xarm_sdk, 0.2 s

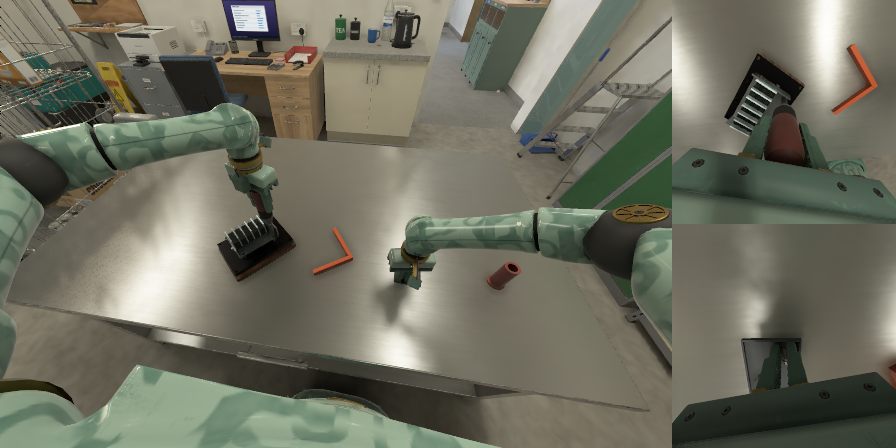R 475 -128 15, 0 0 -100, -18 98 0, 10. L 516 278 206, 0 1 -100, -33 -94 -1, 37. Base. Head 10 50. Camera 136 13 624, 63 11 -76, 17 -98 0
right.set_servo_cartesian([474.6, -128.3, 15.0, -179.8, 0.2, -169.4])
right.set_gripper_position(76)
left.set_servo_cartesian([516.4, 277.7, 206.1, -179.6, 0.1, -19.5])
left.set_gripper_position(286)
base.move(0.0, 0.0, 0.0)
head.move(9.9, 49.9)

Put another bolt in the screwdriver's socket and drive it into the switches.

right.set_servo_cartesian([475.4, -128.0, 14.4, -179.8, 0.2, -169.5])
right.set_gripper_position(77)
left.set_servo_cartesian([516.0, 277.7, 201.8, -180.1, 0.1, -19.6])
left.set_gripper_position(209)
